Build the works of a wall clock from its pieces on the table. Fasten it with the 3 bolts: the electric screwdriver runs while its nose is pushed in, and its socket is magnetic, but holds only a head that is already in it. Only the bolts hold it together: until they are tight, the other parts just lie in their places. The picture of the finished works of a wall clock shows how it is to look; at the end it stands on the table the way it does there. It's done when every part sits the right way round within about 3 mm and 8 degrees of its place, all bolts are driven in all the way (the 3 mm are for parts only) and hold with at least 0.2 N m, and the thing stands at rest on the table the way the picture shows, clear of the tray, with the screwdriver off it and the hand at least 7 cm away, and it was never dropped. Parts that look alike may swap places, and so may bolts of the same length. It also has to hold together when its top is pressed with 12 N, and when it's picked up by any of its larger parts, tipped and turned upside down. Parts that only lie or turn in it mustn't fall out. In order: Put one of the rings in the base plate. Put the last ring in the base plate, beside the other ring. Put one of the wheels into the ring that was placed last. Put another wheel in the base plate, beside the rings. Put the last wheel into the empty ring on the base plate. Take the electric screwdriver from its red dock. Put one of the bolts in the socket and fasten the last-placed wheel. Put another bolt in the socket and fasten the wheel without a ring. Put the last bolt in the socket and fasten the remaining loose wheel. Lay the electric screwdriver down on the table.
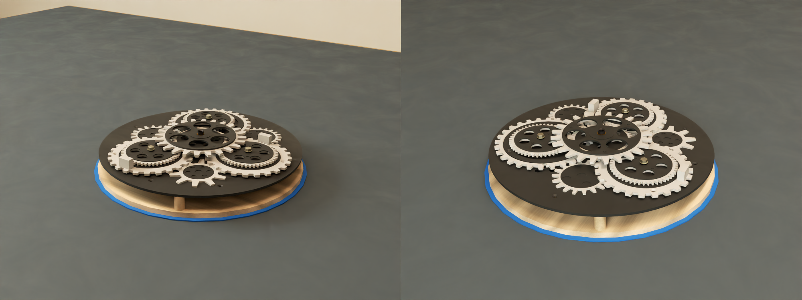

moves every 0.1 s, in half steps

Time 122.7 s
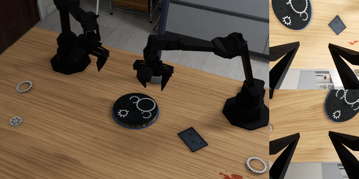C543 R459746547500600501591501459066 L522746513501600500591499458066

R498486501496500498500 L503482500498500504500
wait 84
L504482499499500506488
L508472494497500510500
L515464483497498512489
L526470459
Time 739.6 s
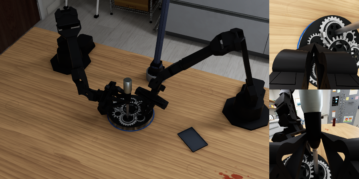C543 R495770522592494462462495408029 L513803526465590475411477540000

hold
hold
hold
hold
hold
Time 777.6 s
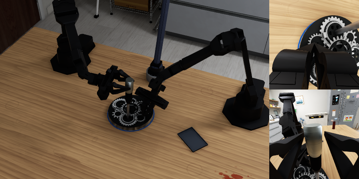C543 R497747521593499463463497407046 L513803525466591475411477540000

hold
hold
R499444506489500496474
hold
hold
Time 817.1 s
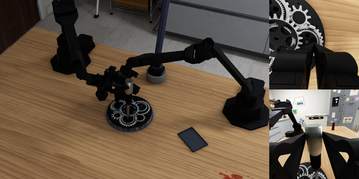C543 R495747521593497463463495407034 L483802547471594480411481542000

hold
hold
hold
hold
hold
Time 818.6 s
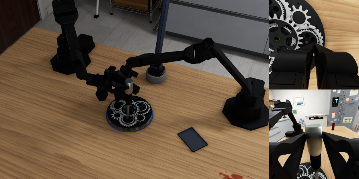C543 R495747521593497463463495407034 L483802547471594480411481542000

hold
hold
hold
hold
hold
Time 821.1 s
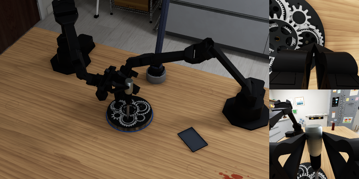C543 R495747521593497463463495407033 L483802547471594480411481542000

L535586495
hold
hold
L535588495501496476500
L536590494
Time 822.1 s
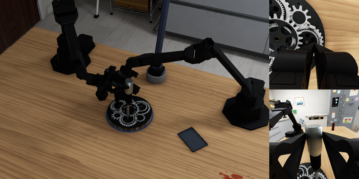C543 R495747521593497463463495407034 L483802547471594480411481542000

L539596494
R504470502
R504468502
R505466503
R505464503493500495500
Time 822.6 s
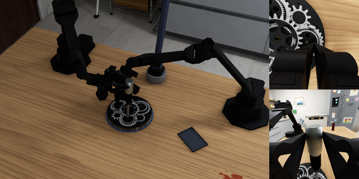C543 R496747521593497463463495407033 L483802547471594480411481542000

R504462505
R504460505
R505460503
hold
R504458502
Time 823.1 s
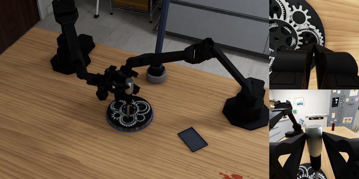C543 R496746521593497463463495407034 L483802547471594480411481542000

hold
hold
hold
R502460503
hold
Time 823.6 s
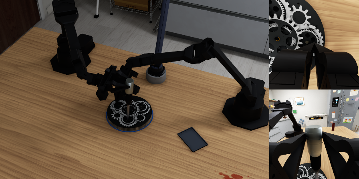C543 R496746521593497463463495407034 L483802547471594480411481542000

R502460503
hold
hold
hold
hold
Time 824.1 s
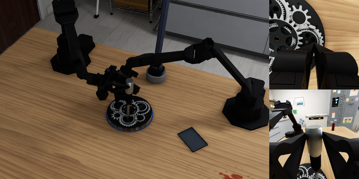C543 R496746521593497463463495407034 L483802547471594480411481542000

hold
hold
hold
hold
hold
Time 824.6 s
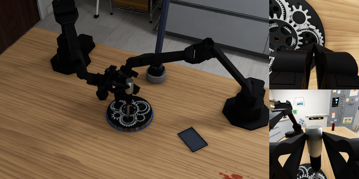C543 R496746521593497463463495407034 L483802547471594480411481542000

hold
hold
hold
hold
hold
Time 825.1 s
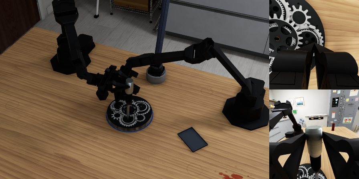C543 R496746521593497463463495407034 L483802547471594480411481542000

hold
hold
hold
hold
hold
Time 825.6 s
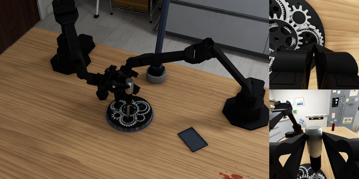C543 R496746521593497463463495407034 L483802547471594480411481542000

hold
hold
hold
hold
hold
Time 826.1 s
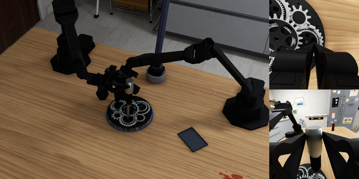C543 R496746521593497463463494407034 L483802547471594480411481542000

hold
hold
hold
hold
hold
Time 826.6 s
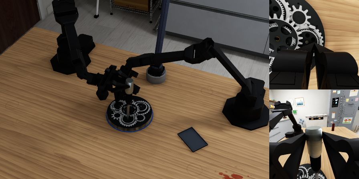C543 R496746521593497463463495407034 L483802547471594480411481542000

hold
hold
hold
hold
hold
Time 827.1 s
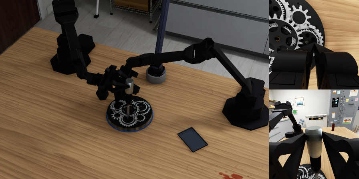C543 R496746521593496463463495407034 L483802547471594480411481542000

hold
hold
hold
hold
hold
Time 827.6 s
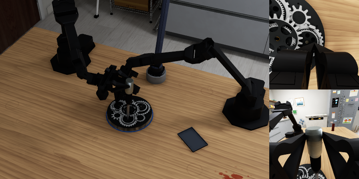C543 R496746521593496463463495407034 L483802547471594480411481542000

hold
hold
hold
hold
hold
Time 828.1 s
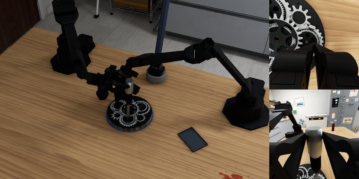C543 R496745521593496463463495407034 L483802547471594480411481542000

hold
hold
hold
hold
hold
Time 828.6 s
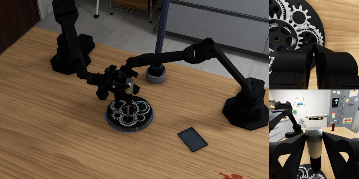C543 R496745521593496463463495407034 L483802547471594480411481542000

hold
hold
hold
hold
hold
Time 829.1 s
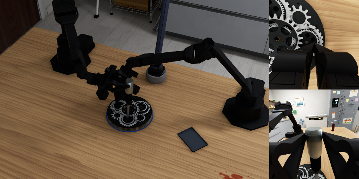C543 R496745521593496463463495407034 L483802547471594480411481542000

hold
hold
hold
hold
hold
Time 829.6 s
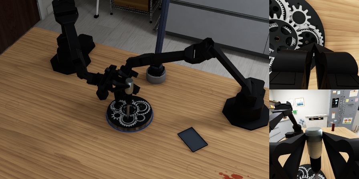C543 R496745521593496463463495407034 L483802547471594480411481542000

hold
hold
hold
hold
hold
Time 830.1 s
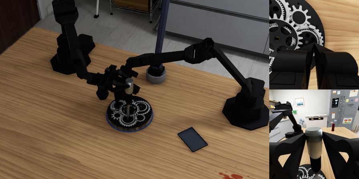C543 R496745521593496463463495407034 L483802547471594480411481542000

hold
hold
hold
hold
hold
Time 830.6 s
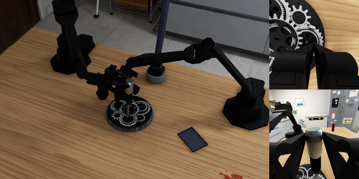C543 R496745521593496463463494407034 L483802547471594480411481542000

hold
hold
hold
hold
hold
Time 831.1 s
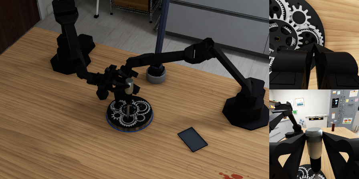C543 R496745521593496463463495407034 L483802547471594480411481542000

hold
hold
hold
hold
hold
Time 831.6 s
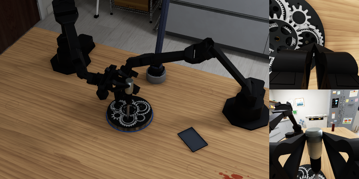C543 R496745521593496463463495407034 L483802547471594480411481542000

hold
hold
hold
hold
hold
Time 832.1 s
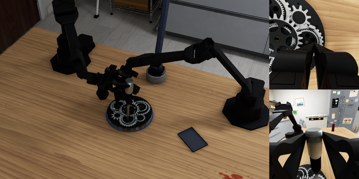C543 R496745521593496463463494407034 L483802547471594480411481542000

hold
hold
hold
hold
hold
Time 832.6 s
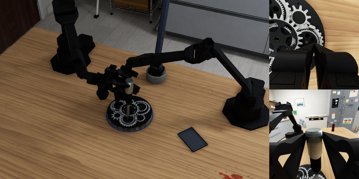C543 R496745521593496463463494407034 L483802547471594480411481542000

hold
hold
hold
R502474503
R501478502
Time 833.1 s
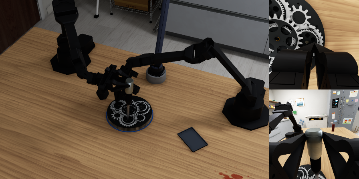C543 R496745521593496463463494407034 L483802547471594480411481542000

R503486500496500498500
R504496499499500498500
R506502498500500500500
R506510495
R506512495503500500500
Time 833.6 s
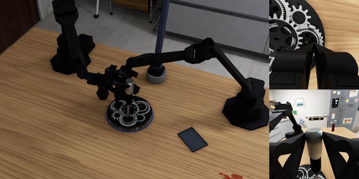C543 R496745520593496463463495407034 L483802547471594480411481542000

R509510495
hold
R507508497
R507510497
hold
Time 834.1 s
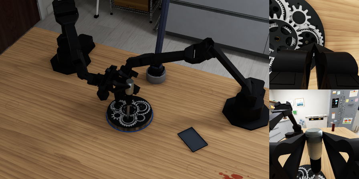C543 R497746520593496463463495407034 L483802547471594480411481542000

R507512497
hold
hold
R506512498
hold
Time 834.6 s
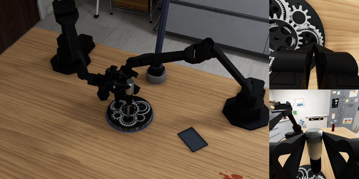C543 R497746520593495463463495407034 L483802547471594480411481542000

R506512498
hold
hold
hold
R506512498502500503500
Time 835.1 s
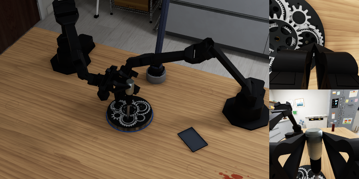C543 R497746520593495463463495407034 L483802547471594480411481542000

hold
hold
hold
hold
hold
